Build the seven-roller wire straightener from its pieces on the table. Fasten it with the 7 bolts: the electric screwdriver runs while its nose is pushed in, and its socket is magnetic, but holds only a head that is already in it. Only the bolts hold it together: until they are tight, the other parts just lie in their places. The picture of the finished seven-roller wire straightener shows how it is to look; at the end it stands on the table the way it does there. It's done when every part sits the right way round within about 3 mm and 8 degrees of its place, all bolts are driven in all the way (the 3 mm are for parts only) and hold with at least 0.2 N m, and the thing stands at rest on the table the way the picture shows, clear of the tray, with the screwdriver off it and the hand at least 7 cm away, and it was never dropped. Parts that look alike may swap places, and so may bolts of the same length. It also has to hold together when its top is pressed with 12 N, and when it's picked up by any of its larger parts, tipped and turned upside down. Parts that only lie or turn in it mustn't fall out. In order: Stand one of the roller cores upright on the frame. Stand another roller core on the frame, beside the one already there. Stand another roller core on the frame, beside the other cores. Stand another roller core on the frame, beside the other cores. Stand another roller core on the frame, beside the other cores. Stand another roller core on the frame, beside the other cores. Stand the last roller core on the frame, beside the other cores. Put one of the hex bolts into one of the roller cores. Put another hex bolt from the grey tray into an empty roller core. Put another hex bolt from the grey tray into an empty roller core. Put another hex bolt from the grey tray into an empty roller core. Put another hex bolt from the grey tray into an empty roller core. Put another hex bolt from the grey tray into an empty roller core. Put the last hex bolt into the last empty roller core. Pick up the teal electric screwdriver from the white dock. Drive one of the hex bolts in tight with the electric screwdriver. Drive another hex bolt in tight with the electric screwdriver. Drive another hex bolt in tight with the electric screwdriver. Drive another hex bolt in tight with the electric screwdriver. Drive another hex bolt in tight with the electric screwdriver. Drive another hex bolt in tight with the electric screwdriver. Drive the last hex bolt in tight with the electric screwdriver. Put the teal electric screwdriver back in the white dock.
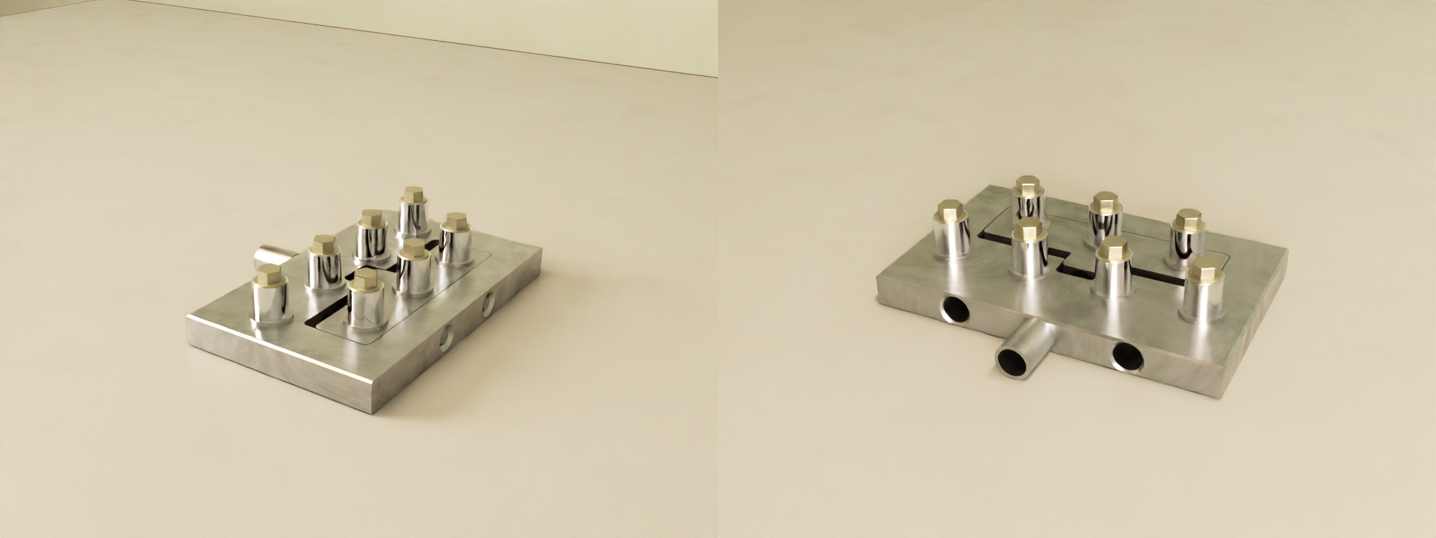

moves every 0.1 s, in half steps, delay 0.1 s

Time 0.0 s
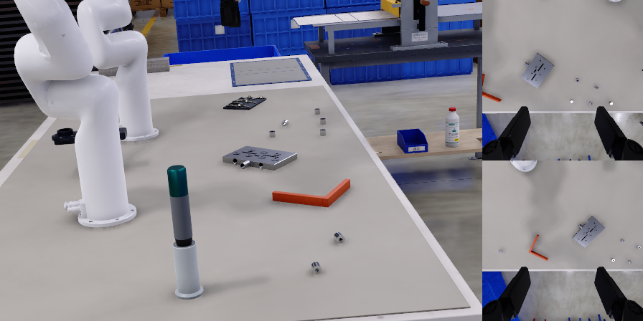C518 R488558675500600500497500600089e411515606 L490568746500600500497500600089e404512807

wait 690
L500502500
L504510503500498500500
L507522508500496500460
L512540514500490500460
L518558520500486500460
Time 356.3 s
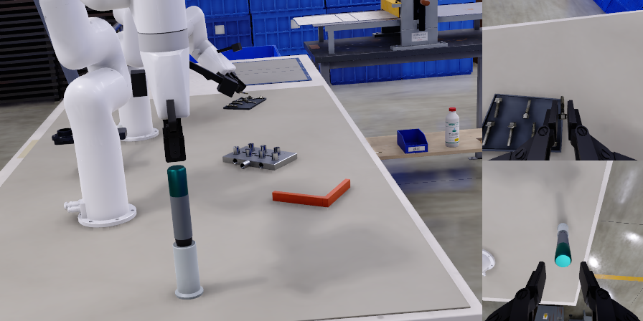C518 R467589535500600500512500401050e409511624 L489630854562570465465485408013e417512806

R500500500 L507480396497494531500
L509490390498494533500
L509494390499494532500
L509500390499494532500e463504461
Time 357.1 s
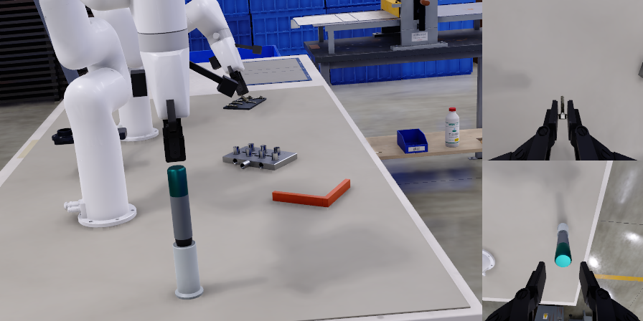C518 R467589535500600500512500401050e409511624 L491627809528591469485472405013e397512791

L510500392501492531500
L510500390501492531500
L510500390501490531500
L508500393501490531500
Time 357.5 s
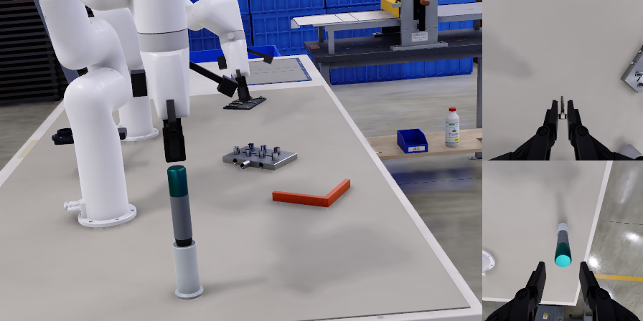C518 R467589535500600500512500401050e409511624 L493627786508596472497472404013e402511789

L508500393501492531500
L509500390504492532500
L510500392506492531500
L510500392506490531500
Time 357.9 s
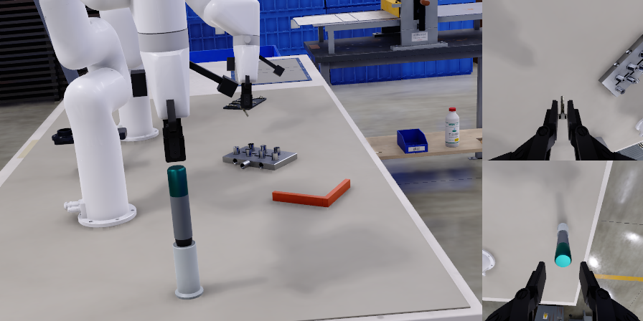C518 R467589535500600500512500401050e409511624 L494627766490596474508475404013e411511790

L510500392506490531500
L510500392506492531500
L510500392507492530500
L507504396507492530500
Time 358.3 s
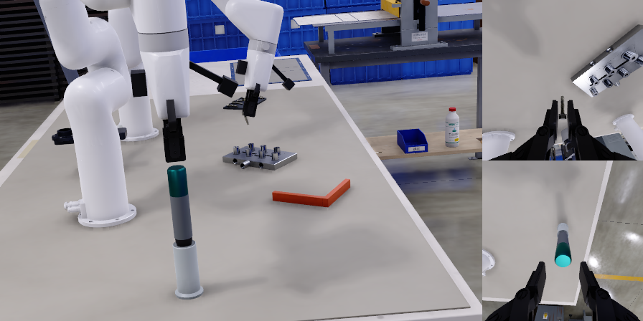C518 R467589535499600500512500401050e409511624 L496627743470593478519483403013e431513791

L506506394506492528500
L507512405507492526500
L509514420507494521500
L505520447504496516500
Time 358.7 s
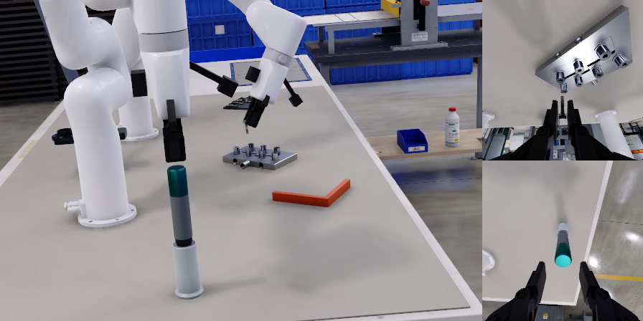C518 R467589535500600500512500401050e409511624 L497628719452586481528495404013e454526786

L502520474502498508500e533526493
L502512492
L500504496
hold
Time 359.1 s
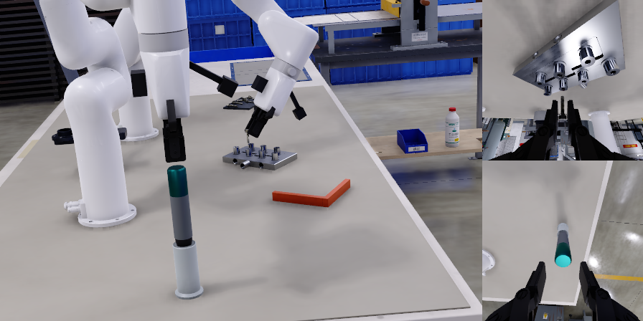C518 R467589535500600500512500401050e409511624 L497632714447583483529499404013e459529785

hold
hold
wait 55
L500504500
L500508500
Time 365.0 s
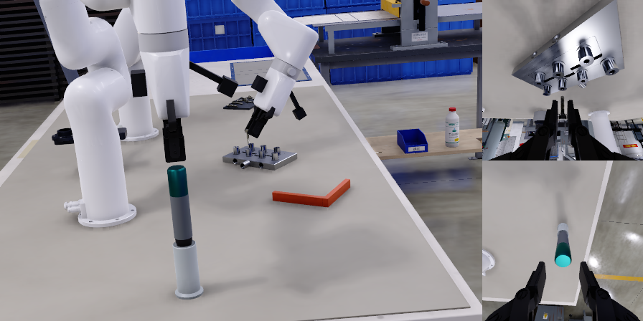C518 R467589535500600500512500401050e409511624 L498632714447583482529498404013e459529785

L500510500
L500510500
L500510500
L500510500
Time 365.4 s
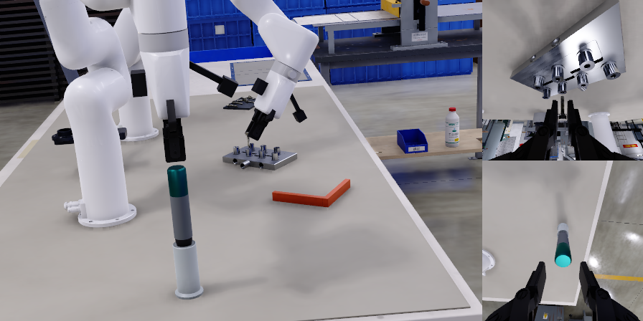C518 R467589535500600500512500401050e409511624 L498634714447583482529498404013e459530785

L500508500
L500506500
L500506500
L500508500
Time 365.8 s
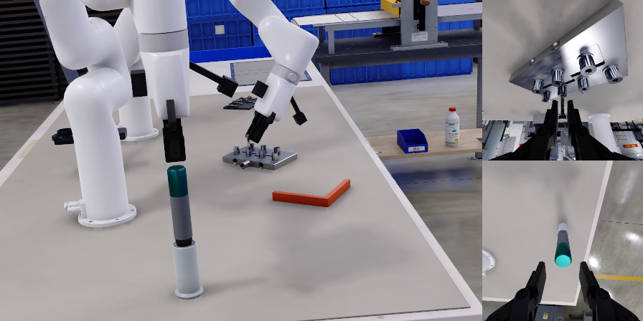C518 R467589535500600500512500401050e409511624 L498635714447583482529498404013e460530785

L500508500
L500508500
L500510500
L500510500
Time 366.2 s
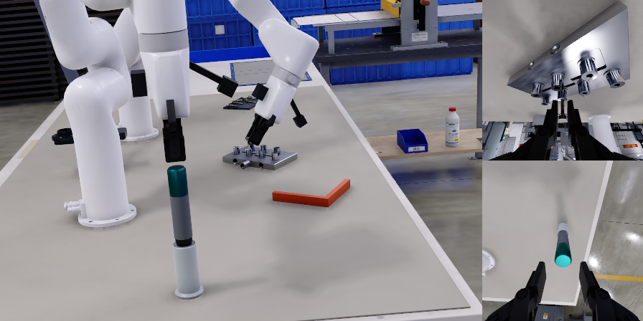C518 R467589535500600500512500401050e409511624 L498637713447583482529498404013e461531784

L500510500
L500510500
L500510500
L500510500
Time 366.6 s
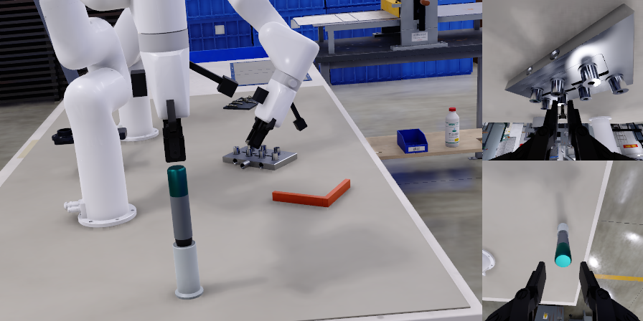C518 R467589535500600500512500401050e409511624 L498639714447583482529498404013e462532784

L500506500
hold
hold
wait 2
Le487492480
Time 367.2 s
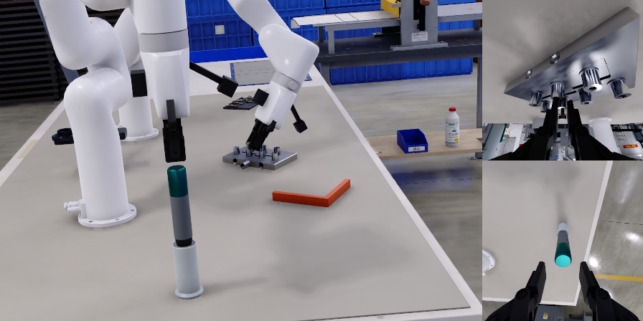C518 R467589535500600500512500401050e409511624 L498640714447583482529498404013e462532784

hold
hold
hold
hold
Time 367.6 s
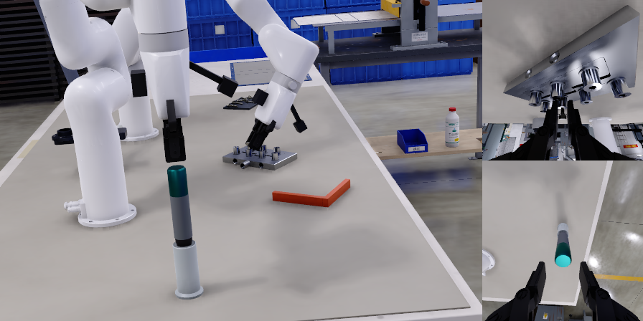C518 R467589535500600500512500401050e409511624 L498640714447583482529498404013e460532781

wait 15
L500500500500500500514
L500500500500500500510
hold
hold
L500498500
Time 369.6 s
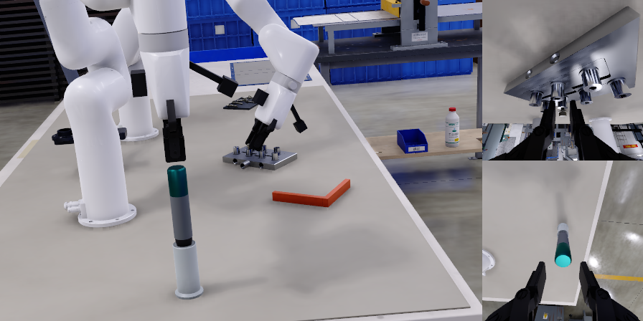C518 R467589535500600500512500401050e409511624 L498640714447583482529498404024e460532781

L500486500
L499472503499500498496
L500454516497500495500
L495450537498502492500
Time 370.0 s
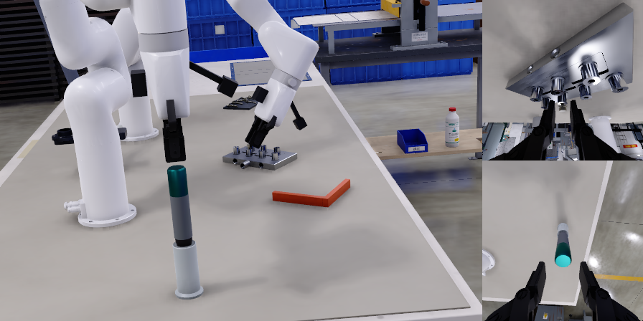C518 R467589535500600500512500401050e409511624 L498636714448584482529497404020e457528783

L493458567497504481500
L486474592494506476500
L484488609494506472500
L485496606494506472500
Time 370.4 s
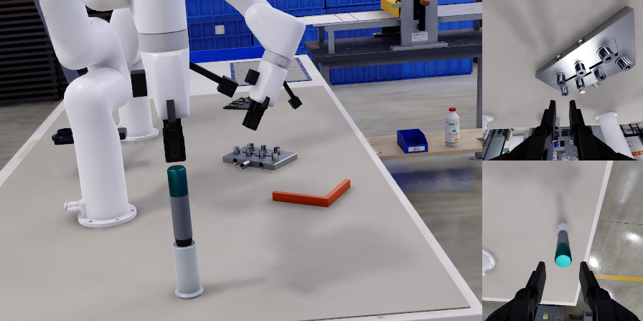C518 R467589535500600500512500401050e409511624 L496629727457588481526491404019e445519788

L483500607495506471500
L485504611495506471500
L483504612497506470500
L483504610497506470500
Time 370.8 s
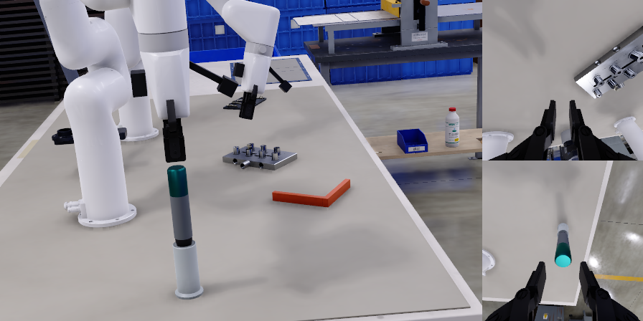C518 R467589535500600500512500401050e409511624 L493629752478595477518481403019e419511791

L484504609497508470500
L485504606498508471500
L484504609499506469500
L487502610499506469500
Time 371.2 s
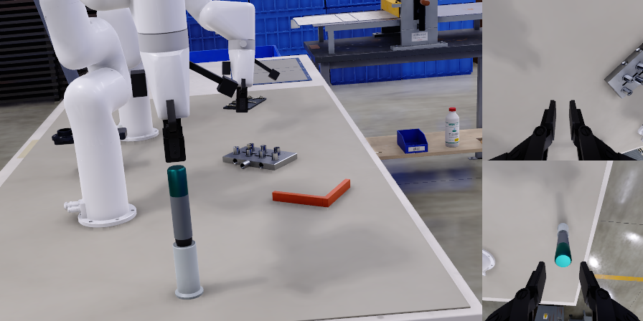C518 R467589535500600500512500401050e409511624 L490630772495597476509476403019e406511791

L487502605498508471500
L487502610500506470500
L485504606500506470500
L486504608502506470500
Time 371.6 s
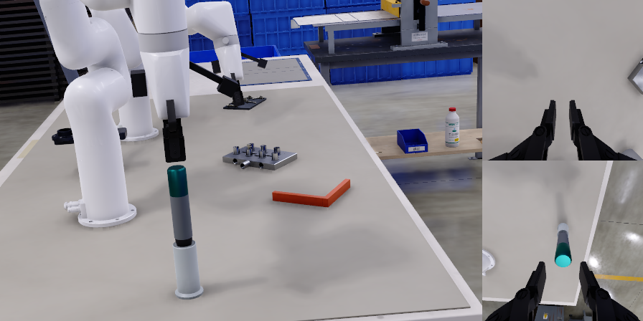C518 R467589535500600500512500401050e409511624 L487630798518595474498473404019e393513792

L485502611502508470500
L484504609502508470500
L487504610502506470500
L487504610503506469500
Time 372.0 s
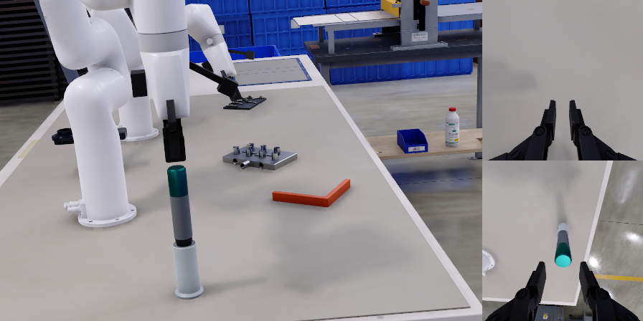C518 R467589535500600500512500401050e409511624 L485631821538588472487475404019e393513797

L486502608504506470500
L486504603503504471500e553492530
L484506609503504471500
L486510603504504470500
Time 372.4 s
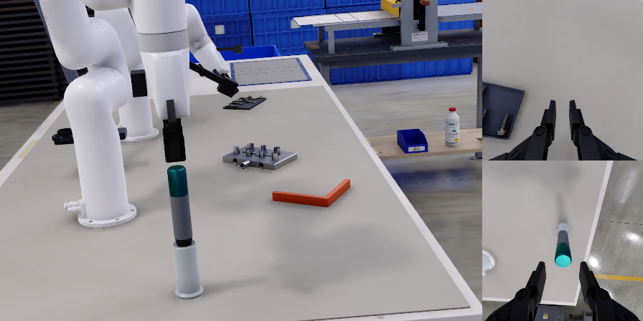C518 R467589535499600500512500401050e409511624 L482632843555578471478480405019e404511804

L486516599505504472500
L489522584505504477500
L493524554503502485500
L497526527501502493500
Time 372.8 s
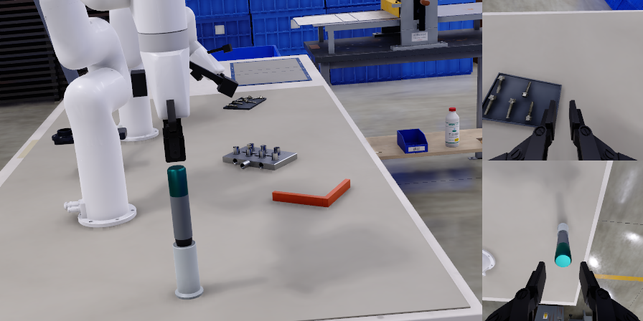C518 R467589535499600500512500401050e409511624 L480635863568568472473487405019e430515811

L499516507
L500506500499500498500
hold
hold
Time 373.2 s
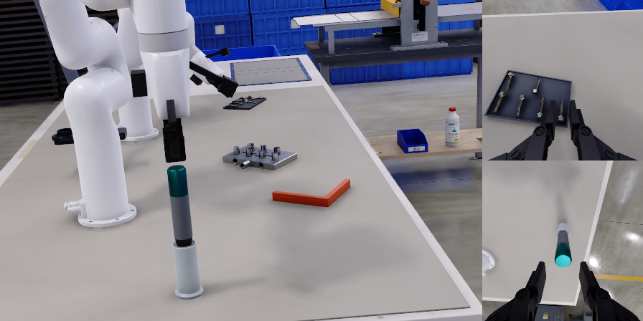C518 R467589535499600500512500401050e409511624 L479638865569566471472488405019e434517813

L500500500
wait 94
L500504500500504500500
L498510501500508500500
L496520502500510500500
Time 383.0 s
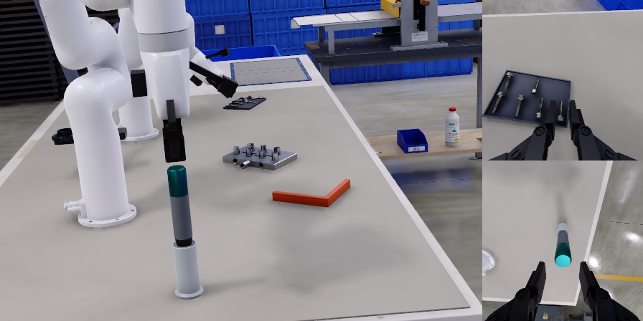C518 R467589535500600500512500401050e409511624 L479639864568566469469487406019e436518814

L496528502500512500500
L498528501500510500500
L499522503
L500514500
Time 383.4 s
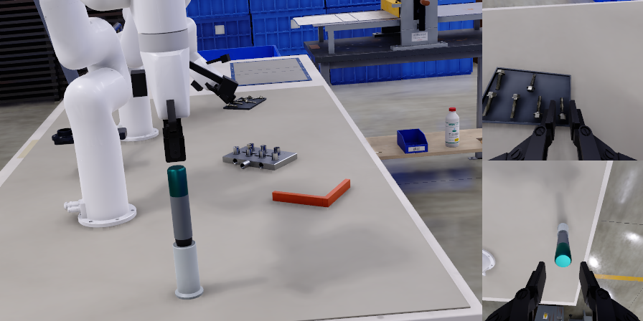C518 R467589535500600500512500401050e409511624 L479644865566566465464487408019e443522818

L500510500500500500480
hold
hold
hold
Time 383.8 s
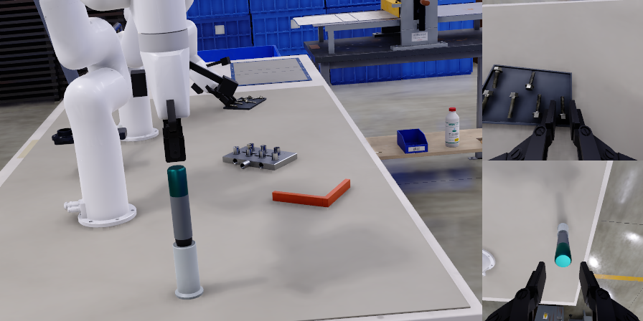C518 R467589535500600500512500401050e409511624 L479646865566566465464487408017e444523819

hold
hold
hold
hold
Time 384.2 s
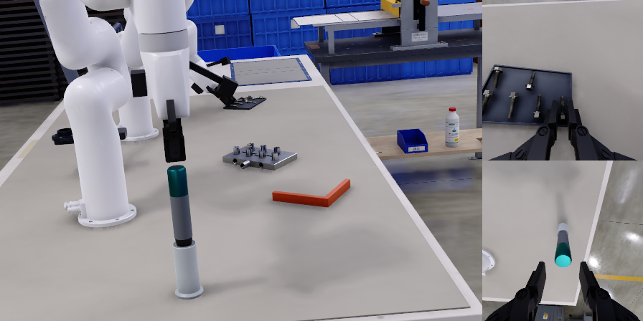C518 R467589535500600500512500401050e409511624 L479645865566566465464487408013e444523819

hold
hold
hold
Le462488514
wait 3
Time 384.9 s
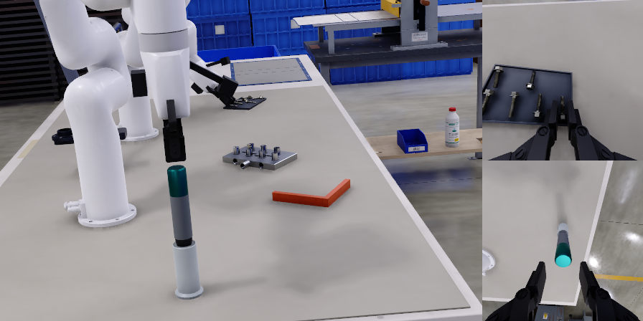C518 R467589535500600500512500401050e409511624 L479645865566566465463487408013e439521820

hold
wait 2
L500496500
L500486500
L500468500
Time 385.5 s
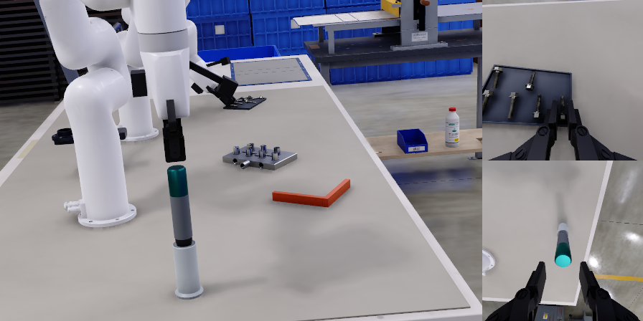C518 R467589535500600500512500401050e409511624 L479645865566566465464487408013e438520820

L502448499
L507434487504502503500
L521434459510504510500
L537446430513504516500
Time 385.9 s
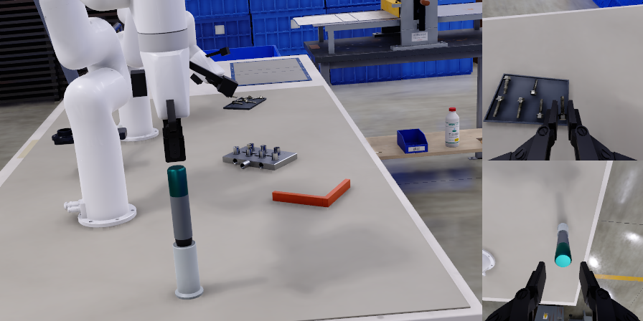C518 R467589535500600500512500401050e409511624 L480634863565568466463489408013e423513810

L545466416516504521500
R500500500 L549480410519506522500
L551488406523506522500
L548494408520506521500
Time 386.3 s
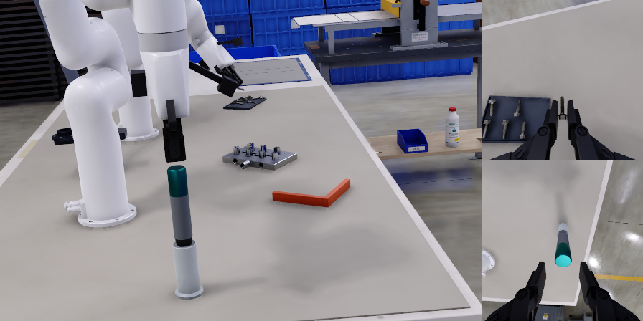C518 R467589535500600500512500401050e409511624 L489627845553580473461495408013e402511801

L548498408519506522500
L549500407519506522500
L548502403519508522500
L544502405519508522500
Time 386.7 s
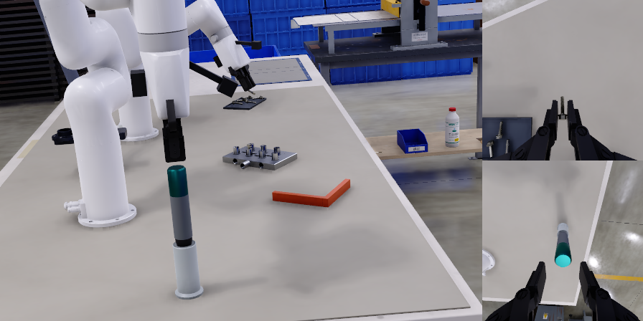C518 R467589535500600500512500401050e409511624 L498627826539591483457502410013e402511797

L539500404519506522500
L536500398517506523500
L528500401515506524500
L522498399516508525500
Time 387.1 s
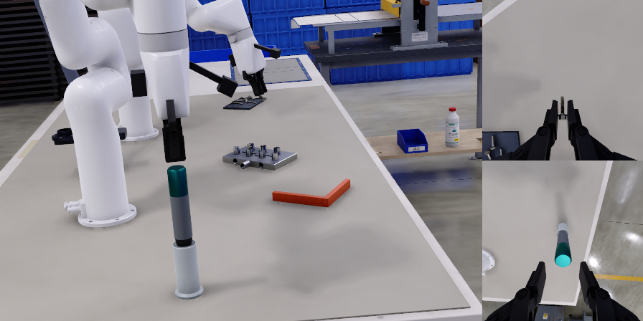C518 R467589535500600500512500401050e409511624 L506627805523597495452506412013e409511793

L515500398516508525500
L510500397516508525500
L504500395516506525500
L499498398515506524500
